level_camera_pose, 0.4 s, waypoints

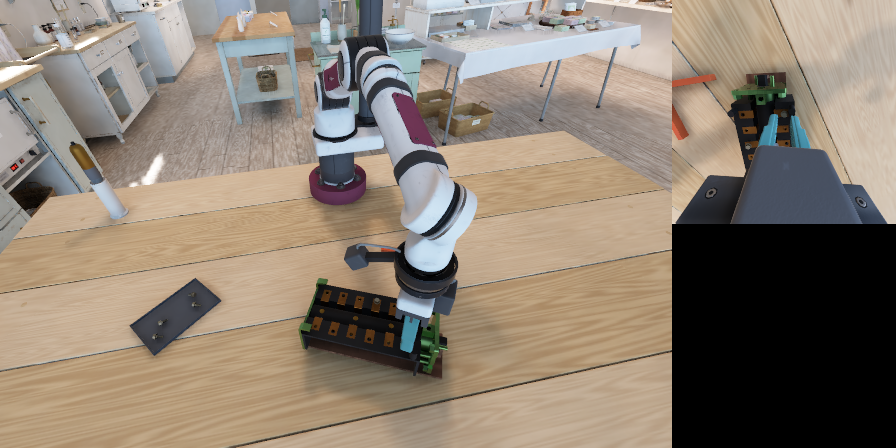R 90 433 231, 0 100 0, -39 0 -92, 18. Camera 539, -3 66 75, 100 4 0
R523608308500600500461500408018

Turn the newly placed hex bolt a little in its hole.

R522609308500600500464500407025
